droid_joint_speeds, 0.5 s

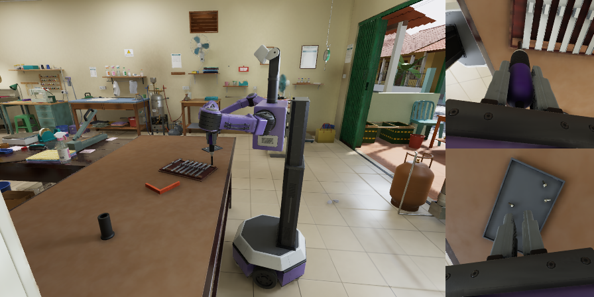R joints 109 56 51 95 101 66 -83, 522 -256 59, 1 35 -94, 100 -1 1, 14. L joints 105 50 84 126 -45 -107 5, 388 130 182, 0 -1 -100, 97 -23 1, 30. Torso joints 685. Base. Camera -64 1325 581, 29 -90 -33, -95 -30 0

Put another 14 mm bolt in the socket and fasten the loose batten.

[0.00, 0.00, 0.00, 0.00, 0.00, 0.00, 0.00, 0.85, -0.01, 0.00, -0.01, 0.00, -0.02, 0.02, -0.01, 1.00, 0.000, 0.000, 0.000, 0.000]
